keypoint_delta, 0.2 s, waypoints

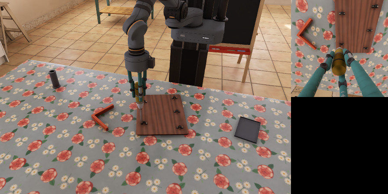R -34 589 792, 3 100 -7, 73 2 68, 36. Base. Camera 766, -1 60 80, 100 1 0

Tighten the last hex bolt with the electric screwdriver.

R500499501527500524474498474
